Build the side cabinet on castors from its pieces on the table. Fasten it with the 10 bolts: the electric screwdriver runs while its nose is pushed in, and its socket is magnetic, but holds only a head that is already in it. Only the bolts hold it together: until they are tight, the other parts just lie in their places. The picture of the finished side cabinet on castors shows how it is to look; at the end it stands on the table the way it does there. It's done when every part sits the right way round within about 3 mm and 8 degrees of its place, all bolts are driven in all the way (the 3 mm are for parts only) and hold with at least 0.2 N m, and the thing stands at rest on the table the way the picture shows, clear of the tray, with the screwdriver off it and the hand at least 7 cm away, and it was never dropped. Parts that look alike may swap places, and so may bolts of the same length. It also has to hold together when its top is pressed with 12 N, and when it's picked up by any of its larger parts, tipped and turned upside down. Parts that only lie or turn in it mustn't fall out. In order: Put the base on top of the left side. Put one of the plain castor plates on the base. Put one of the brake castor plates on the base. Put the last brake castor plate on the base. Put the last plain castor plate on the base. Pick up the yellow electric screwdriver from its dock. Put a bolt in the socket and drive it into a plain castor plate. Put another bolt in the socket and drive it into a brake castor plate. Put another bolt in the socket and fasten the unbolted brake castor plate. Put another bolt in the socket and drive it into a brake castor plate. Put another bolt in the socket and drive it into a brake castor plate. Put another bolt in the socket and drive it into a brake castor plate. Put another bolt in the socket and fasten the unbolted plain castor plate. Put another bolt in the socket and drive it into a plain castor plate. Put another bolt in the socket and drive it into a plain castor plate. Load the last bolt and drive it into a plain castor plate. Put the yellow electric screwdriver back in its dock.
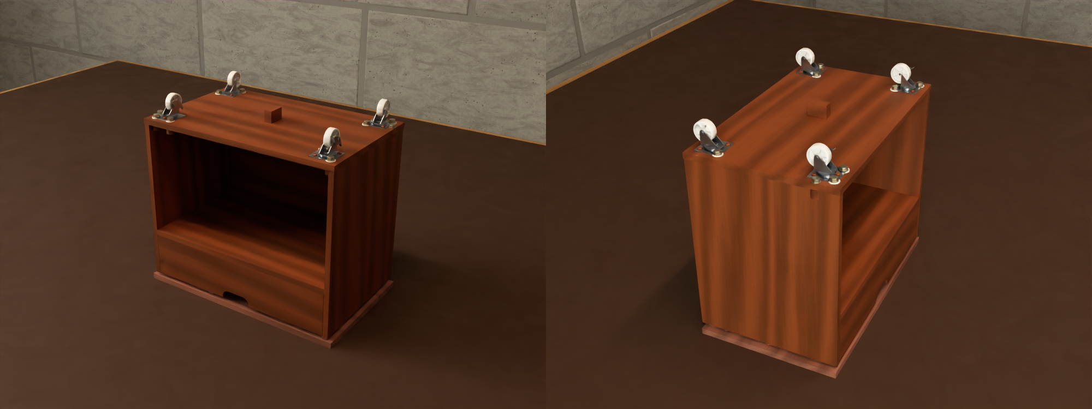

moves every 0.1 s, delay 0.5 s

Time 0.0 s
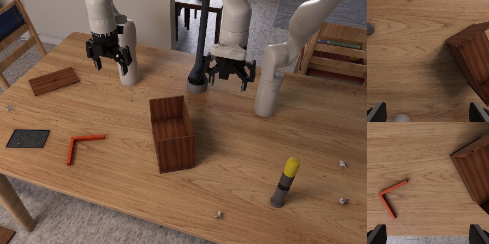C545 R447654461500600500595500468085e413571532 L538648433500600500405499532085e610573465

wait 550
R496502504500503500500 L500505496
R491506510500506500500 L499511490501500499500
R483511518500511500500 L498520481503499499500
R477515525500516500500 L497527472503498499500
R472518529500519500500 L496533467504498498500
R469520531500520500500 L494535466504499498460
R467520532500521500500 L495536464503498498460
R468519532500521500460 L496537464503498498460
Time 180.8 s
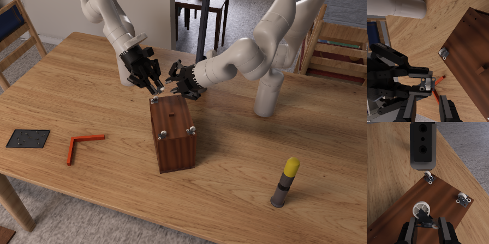C545 R484668455558567453437500422024e406570549 L497657446440564549550577460026e592574461

L492508507
L495506505500501500500
L496503504
L498503502
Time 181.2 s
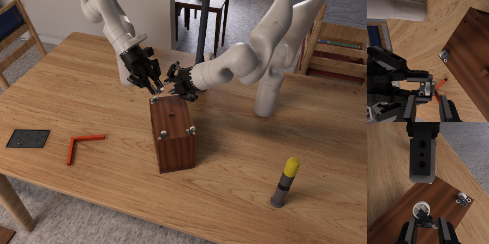C545 R484668455558567453437500422024e406570549 L494660448442563552547578459026e591576457

hold
hold
L500500500500500500480
hold
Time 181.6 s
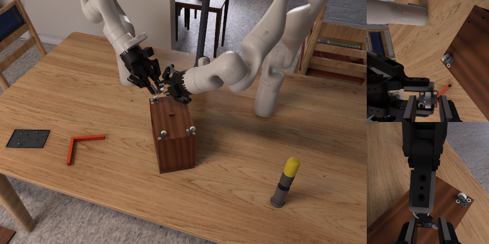C545 R484668455558567453437500422024e406570549 L491663451444561555545579459026e589578453

hold
hold
hold
hold
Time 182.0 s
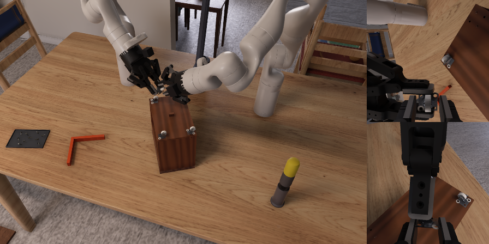C545 R484668455558567453437500422024e406570549 L490664452444561555545579458026e588578453

hold
hold
hold
hold
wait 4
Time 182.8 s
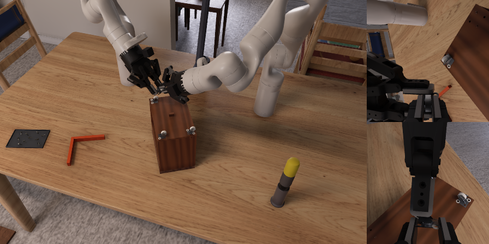C545 R484668455558567453437500422024e406570549 L490664452444561555545579458008e588578453

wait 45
R500500500500500500516
hold
hold
hold
hold
R498498502 L501499499
R495495504
R491491506 L504497496499500500500
R488487508 L508495495497501499500
R484486510 L514495498491504497500
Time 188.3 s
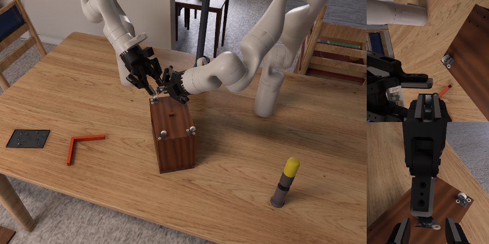C545 R484668455558567453437500422040e406570549 L490664452444561555545579458008e588578453

R480488512501499501500 L517497506485507494500
R473494512502498504500 L517504516479510492500
R466501510502497506500e508499515 L516512523476513490500
R459508507503497507500 L513518528476514489500
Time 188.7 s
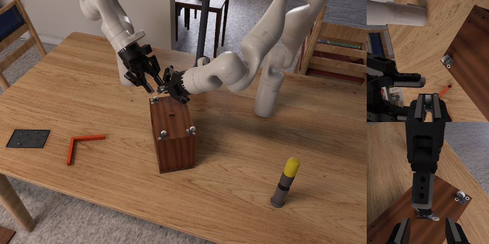C545 R481666456558567453437500422040e407569554 L491664451444562555545579458008e589578453

R456513506503497508500 L510520528476515488500
R454517503503496508500 L508520528478515487500
R455520502504496508469 L507519525479514487500
R454521501504496509500 L507520522481514487500
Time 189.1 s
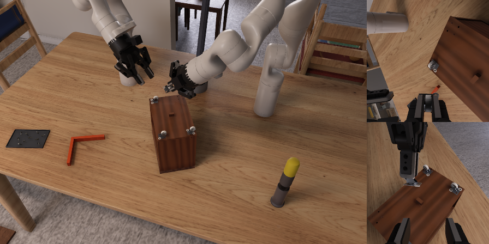C545 R473661461556569454438499422040e411568565 L497663453454576546546565439008e589572465

R455521501504496509500 L506521520483514488500
R456522501504497509500 L504522514487511490500
R457523501504497509500 L502520509492507493500
R456524501504496509500 L501515505496503496500
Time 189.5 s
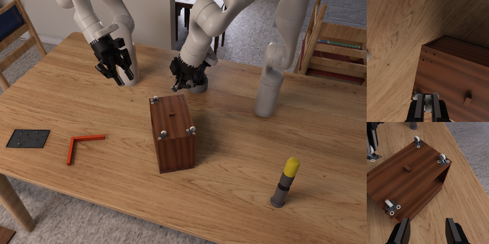C545 R454666463551576459442495419040e409569566 L502671465477594525538532413008e585568480

R454524500504496509500 L500510503
R455524501504496509500 L500505501
R456525501504496508500
R456526499504496508500
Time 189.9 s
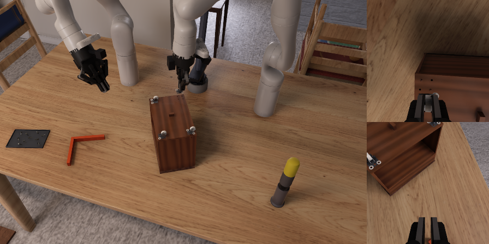C545 R435675463543584466448492415008e401571560 L505681473497600504523505403008e578568483

R456526498505496509500
R458525499505496509500
R459525500504496508500
R459526500504495508500
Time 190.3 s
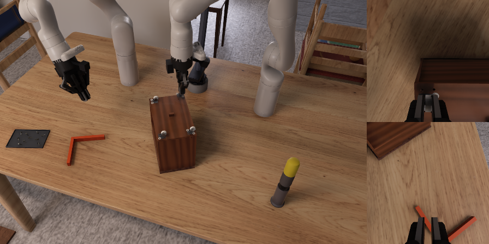C545 R418684464536589472453491412008e393575554 L505685474500600501520501402008e574569482

R459527499505495508500
R459527498505496508500
R459528497505496508500
R459529498505496508500
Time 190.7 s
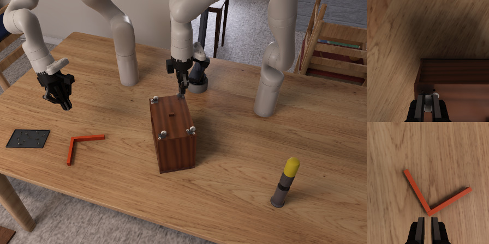C545 R397697463525595481461492408008e384581546 L505685475500600501520501402008e574569482

R460531499505495508500
R463531499504495508500
R468529498504496507500
R477524498504497505500
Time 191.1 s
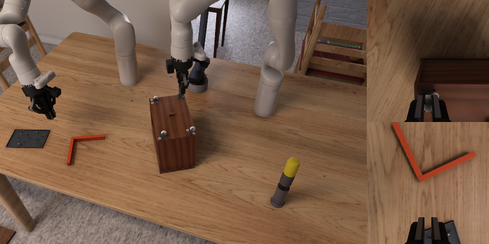C545 R379708463516598488468494405008e377588538 L505685475500600501520501402008e574569482

R487518499502498504500
R495510499
R499503499500500501500
hold
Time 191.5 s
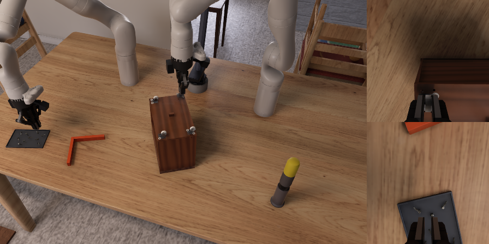C545 R361721462506600496476498403008e371597528 L505685475500600501520501402008e574569482

hold
hold
hold
hold
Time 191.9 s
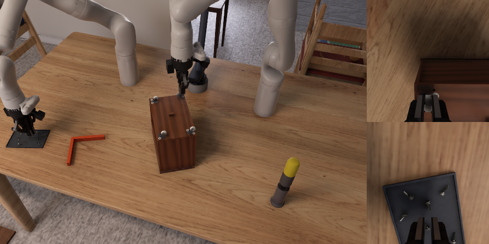C545 R354729461501600500479500402008e368602523 L505685474500600501520501402008e574569482

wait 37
R500500500500499500500
R500502500500496500500 L500501500
R500505500500493500500 L500503500499499499500
R501510500500489500500 L500505501499498499500
R501513499500486500500 L500506501499498500500
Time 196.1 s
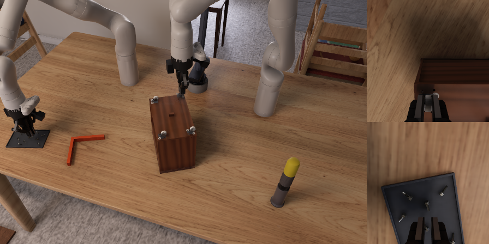C545 R354729461500600500478500402008e368602522 L505685474500600501520501402008e574569482

R501513499500488500500 L500506501500498500500
R500510499500493500500 L500505501
R501507499500497500500 L500503500
R500505499
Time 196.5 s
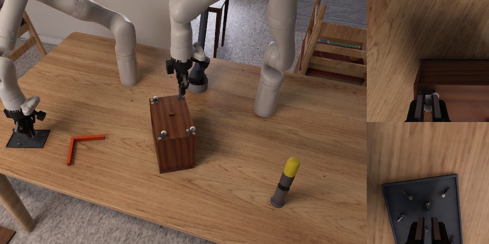C545 R354731461500600500486500401008e368602522 L505686475501600500521500402008e573569482

R500502500 L500501500
hold
R500502501500500500495
hold
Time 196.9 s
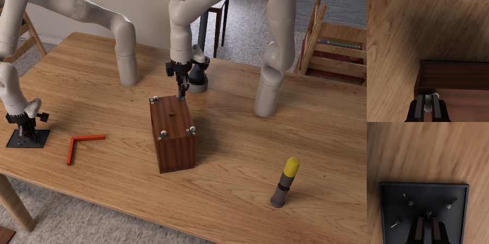C545 R355736461501600500501500400008e365606521 L505688475501600500523500403008e572570482

hold
hold
hold
hold
hold
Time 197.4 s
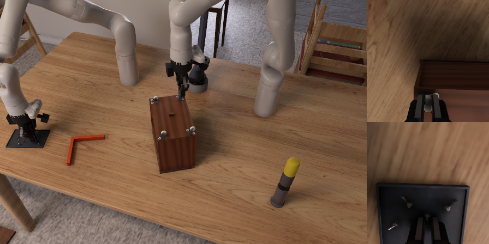C545 R355736461500600500501500400008e365606521 L505689475501600500523500403008e572570481

hold
hold
hold
hold
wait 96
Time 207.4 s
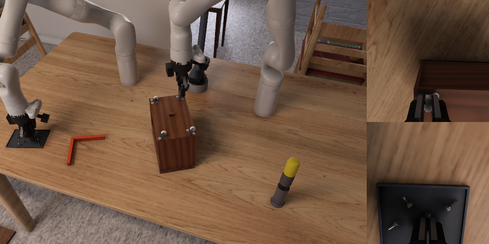C545 R355736461500600500501500400002e365607521 L505689475501600500523500403008e572570481

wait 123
L500500500500500500514
hold
hold
hold
R500502501500500500505
L500498500
L501494500
L502486499
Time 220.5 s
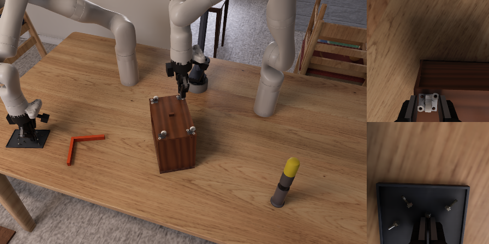C545 R355736461500600500501500400002e365607521 L505689475501600500523500403024e572570481

L503479497499502499500
L507475492499506499500
L514476486498510499500
L520481479498512499500
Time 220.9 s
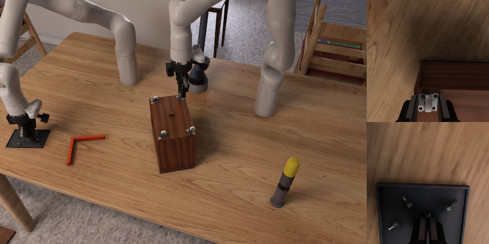C545 R355736461500600499501499400002e365606521 L505688475501600500523500403022e572570482

L523487476498514498500
L526492474498514498500
L527493474498514498540
L528494472497513498500
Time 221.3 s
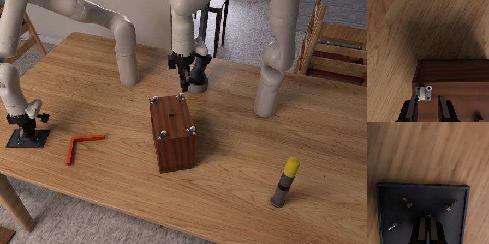C545 R355736461500600499501499400002e365606521 L507679472502600498517498402022e576568484

L527495472497513498500
L526496472498513498500
L527497473498513497500
L527498473498514497500
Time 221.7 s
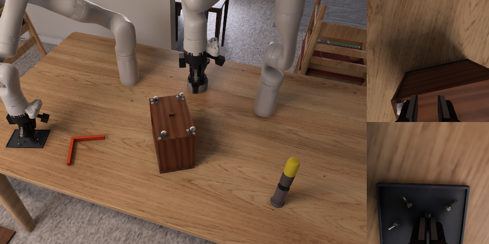C545 R355736461500600499501499400002e365606521 L518673462503600495497495400022e585566488

L527498472498514497500
L528498472498513497500
L528499473498513497500
L527499473497513497500
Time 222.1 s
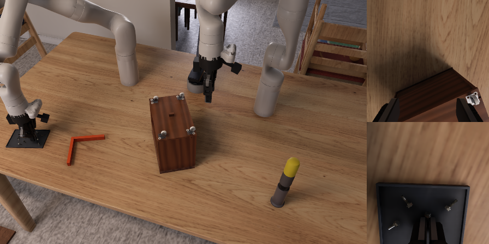C545 R355736461500600499501499400002e365606521 L530671450504599491476492403062e591565493

L527500473497513497500
L527500473498513497500
L527501473498513496500
L527502473498514496500
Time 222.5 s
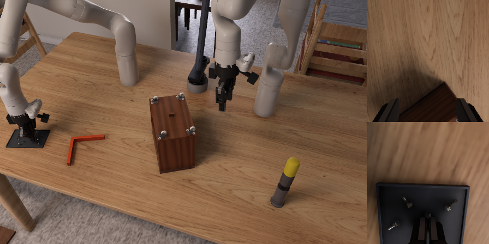C545 R355736461500600499501499400002e365606521 L542671438505599487456490411062e594564496

L527503472498514496500
L529504472498514496500
L530503471498514496500
L530504470498514496500
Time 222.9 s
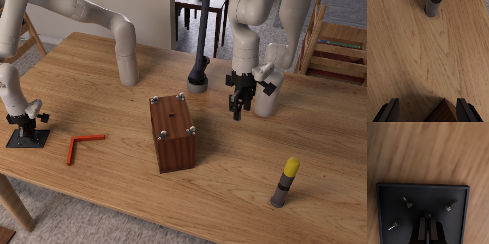C545 R355736461500600499501499400002e365606521 L554671427507598482439490421062e596564497

L530505469498515495500
L529507469498515495500
L528507470497514495500
L523508475498512496500
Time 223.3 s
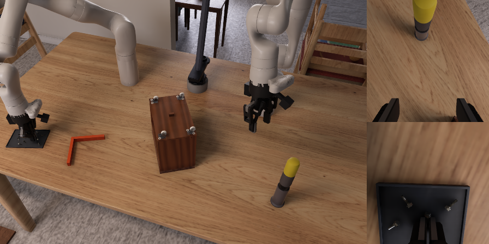C545 R355736461500600499501499400002e365606521 L566672415508597478423492437062e597564496

L516506482498509497500
L508504490499505498500
L503501497
hold
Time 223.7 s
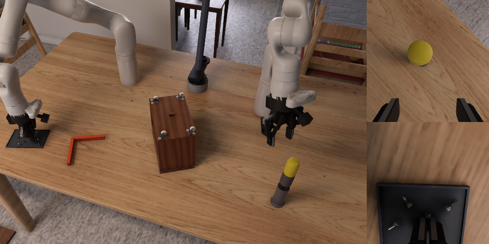C545 R355736461500600499501499400002e365606521 L579675401509596474410497456062e598565490

L500500500
hold
hold
hold
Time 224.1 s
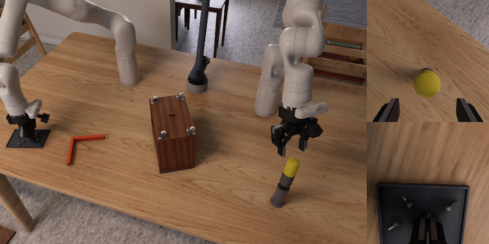C545 R355736461500600499501499400002e365606521 L585677395510595471406500467062e599566486

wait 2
L500503499
L501507497
L502515495
L503521493
L503525493
L503525492
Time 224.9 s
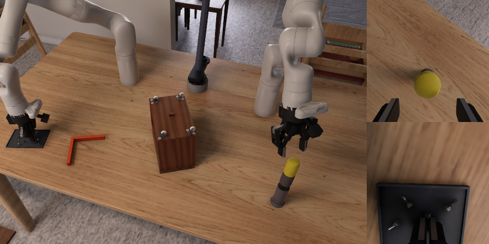C545 R355736461500600499501499400002e365606521 L585677395510595471406500466062e599566485

L503521492
L502517494
L501512496
L501509498
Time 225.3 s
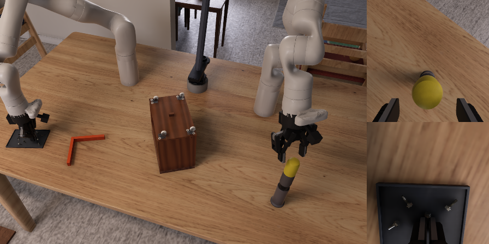C545 R355736461500600499501499400002e365606521 L586683393510595471406500466062e599567481

L501505499
hold
hold
L500499500500500500463
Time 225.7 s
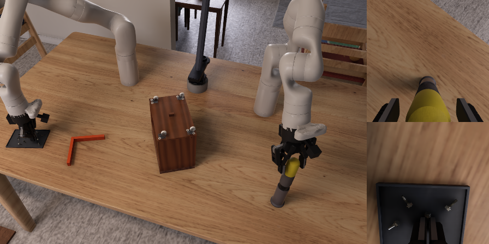C545 R355736461500600499501499400002e365606521 L587692390510595471406500466062e599569473

hold
hold
hold
hold
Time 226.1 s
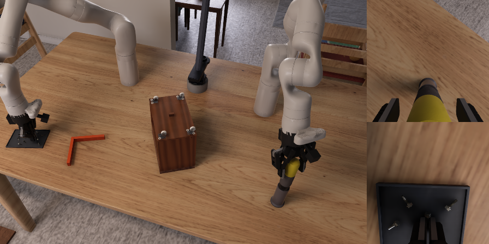C545 R355736461500600499501499400002e365606521 L588695389510595471406500466062e599570471

hold
hold
hold
hold
hold
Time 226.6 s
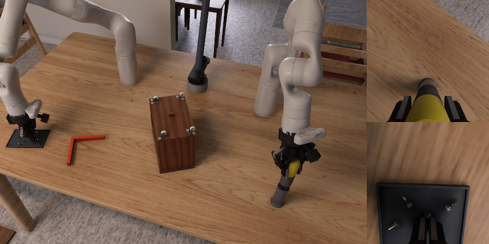C545 R355736461500600499501499400002e365606521 L588695389510595471406500466037e599570471

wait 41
R500499501 L500496500
R500495501 L500490499
R502487500 L500478499
R504478499499501499500 L499466499
R513474497498503496500 L499461500
R522472496496505494500 L499460500
R532473494495506492500 L498460501500502500500
R539476493494506491500 L494459502500503501500
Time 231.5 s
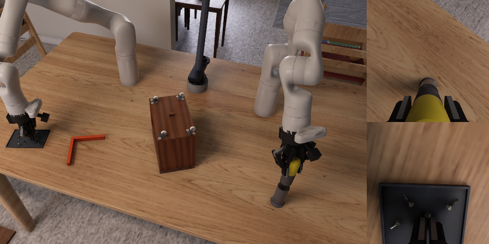C545 R355735461500600500501500400002e365606522 L588692389510595471406500466037e599569472

R544479493493506490500 L486460506502506502500
R546480493493507490500 L476462510503509503500
R546481494494507490500 L468467515503512504500
R546482494494506489500 L463473518503513504500
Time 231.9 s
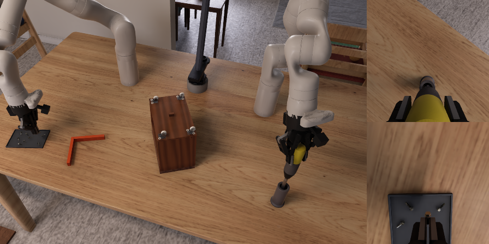C545 R362724460506600495496495400002e368600527 L587676389510595471406500467037e600567480

R544482494494506489500 L460478519503513505500
R545483493494507489500 L458480519503513505500
R546483493495507489500 L457480520502513505500
R547484493495506489500 L456480521502513505500
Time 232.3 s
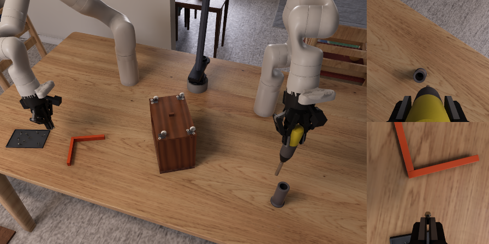C545 R381714457519597485485488402002e371594534 L580660392503596474403497477037e600566486

R548484493495506488500 L456482521502513505500
R549484493495506488500 L457484521502512506500
R548485492495506488500 L457484520502512506500
R547485492495505488500 L455484519501513506500
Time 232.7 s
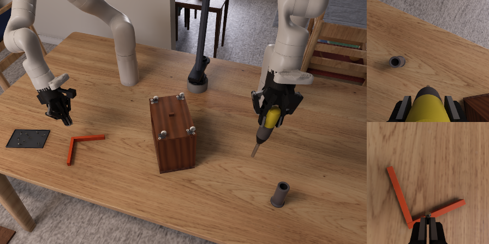C545 R401707454531592475473483405002e374590540 L562651401492597478400491496037e599565490

R547485493495505488500 L455485519501513506500
R547485493496505488500 L455486520500513507500
R547486492496505488500 L456486522500513507500
R546488492496505488500 L456487523500512507500
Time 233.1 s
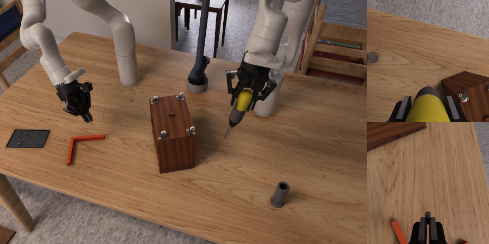C545 R422700452543583466461483409002e375588543 L543643410480597483403483515037e598565491

R547488493496505487500 L458490521500512506500
R547487494496505487500 L459494519499511506500
R547486494496504487500 L468498516500509505500
R547485492496504487500 L479498511500506504500
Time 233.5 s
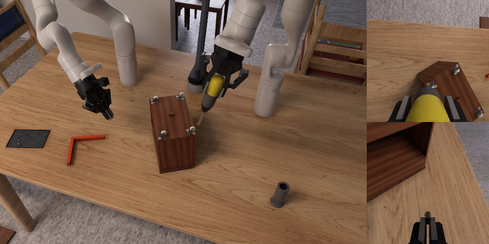C545 R440694449552575459453485413002e373590542 L526638417470595488408475531037e597565489

R546486491497504488500 L490499504500503503500
R544487492497503488500
R535490495497502490500 L500499500
R524493497498502493500
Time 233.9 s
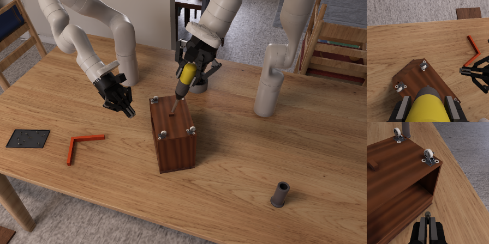C545 R463688446562561450443491418002e369595536 L505634427460591494419467548037e595566486

R514496498
hold
hold
hold
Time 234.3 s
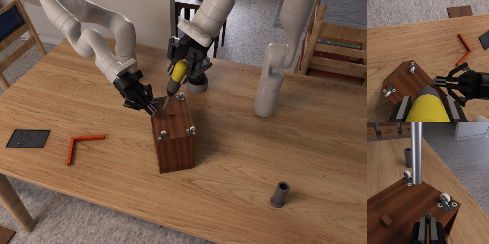C545 R480683443568549445439498421002e366605522 L501634429457590496422465552037e595566484

R500500500
hold
hold
hold
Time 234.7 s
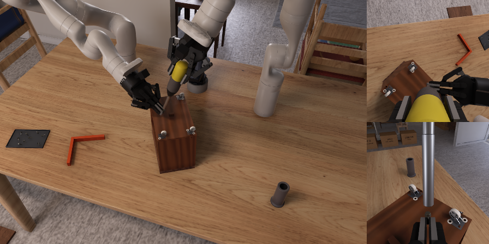C545 R486681442570543443437500422002e366609515 L501634429457590496422465552037e595566485

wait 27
R500499500
R500498500
R500497499
R500496499
hold
R500497500
R501497499
R501496499
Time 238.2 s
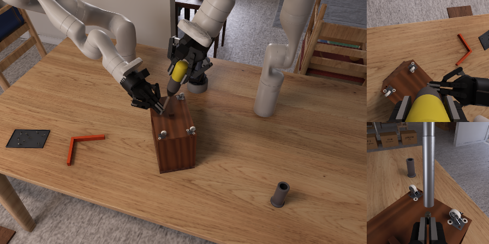C545 R487680442570543443437500422002e366609515 L501634429457590496422465552037e595566485

R501495499
R501495499
R502495499
R502495499
